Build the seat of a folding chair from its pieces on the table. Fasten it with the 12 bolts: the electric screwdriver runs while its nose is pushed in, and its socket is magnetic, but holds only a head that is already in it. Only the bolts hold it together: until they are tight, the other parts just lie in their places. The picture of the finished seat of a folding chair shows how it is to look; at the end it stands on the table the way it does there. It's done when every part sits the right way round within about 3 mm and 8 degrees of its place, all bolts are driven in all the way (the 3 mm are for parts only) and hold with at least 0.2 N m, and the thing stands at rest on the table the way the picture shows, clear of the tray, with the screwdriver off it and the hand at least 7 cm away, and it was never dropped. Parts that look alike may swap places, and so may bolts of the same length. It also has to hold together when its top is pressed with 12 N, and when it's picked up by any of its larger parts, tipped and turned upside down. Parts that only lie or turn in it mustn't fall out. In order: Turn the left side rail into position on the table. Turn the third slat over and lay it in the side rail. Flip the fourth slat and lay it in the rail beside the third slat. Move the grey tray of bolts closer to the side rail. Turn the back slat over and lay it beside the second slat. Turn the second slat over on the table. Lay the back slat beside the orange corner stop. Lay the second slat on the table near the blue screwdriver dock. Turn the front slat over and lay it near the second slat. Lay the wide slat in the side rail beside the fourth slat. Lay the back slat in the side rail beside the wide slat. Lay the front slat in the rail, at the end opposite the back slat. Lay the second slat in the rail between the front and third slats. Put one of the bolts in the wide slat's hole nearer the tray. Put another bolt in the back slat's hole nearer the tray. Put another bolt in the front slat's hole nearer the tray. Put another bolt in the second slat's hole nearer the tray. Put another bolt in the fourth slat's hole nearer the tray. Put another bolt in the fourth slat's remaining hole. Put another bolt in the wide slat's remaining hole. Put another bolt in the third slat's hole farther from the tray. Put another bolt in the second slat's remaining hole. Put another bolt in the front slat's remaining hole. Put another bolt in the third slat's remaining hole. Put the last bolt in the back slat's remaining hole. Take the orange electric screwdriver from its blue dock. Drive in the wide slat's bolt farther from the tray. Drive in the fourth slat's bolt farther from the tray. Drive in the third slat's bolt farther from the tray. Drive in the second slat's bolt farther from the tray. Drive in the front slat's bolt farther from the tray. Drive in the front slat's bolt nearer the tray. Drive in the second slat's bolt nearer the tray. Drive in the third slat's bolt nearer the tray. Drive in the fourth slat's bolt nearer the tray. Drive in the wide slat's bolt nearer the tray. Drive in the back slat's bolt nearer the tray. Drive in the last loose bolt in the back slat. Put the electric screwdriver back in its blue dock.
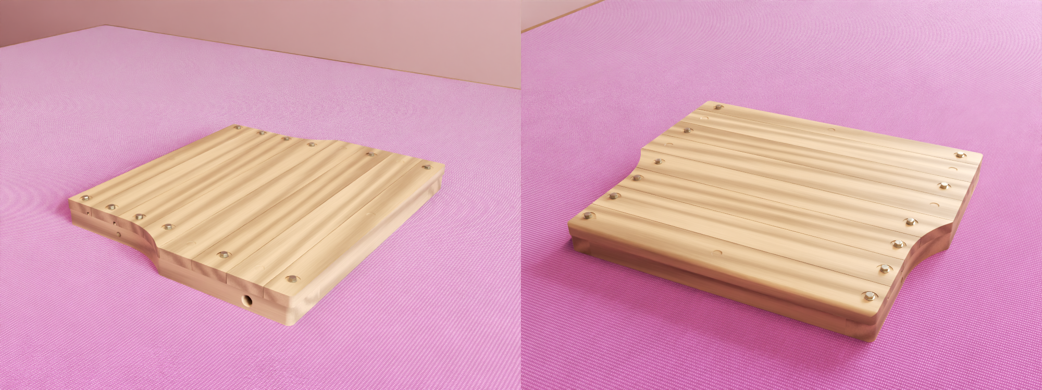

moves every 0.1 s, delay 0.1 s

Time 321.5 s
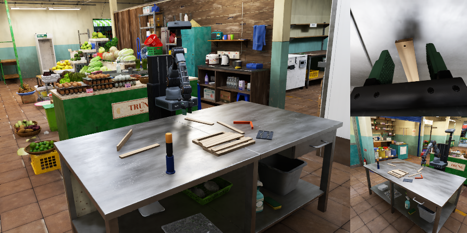C516 R517652792499600500567500574057e502534839

R506512490500501500500
R507516487
R505518488
R503515493499500500500
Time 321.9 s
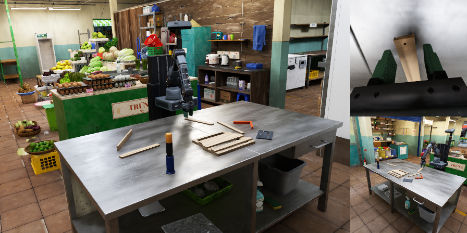C516 R519658788499600501567500574049e504537835

R502511497
R501505499
hold
hold
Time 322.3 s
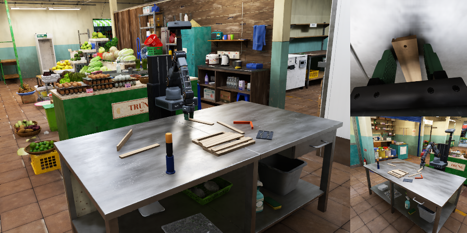C516 R520662787499600500567501574049e506541831

hold
hold
R500500500500500500460
R500500500500500500460
R500500500500500500460
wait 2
R500500500500500500460
hold
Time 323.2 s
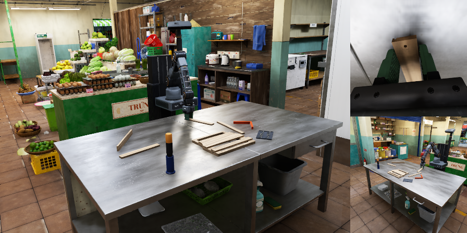C516 R520662787499600500567501574034e506541831

hold
hold
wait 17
R501492502
R503481504500499500500
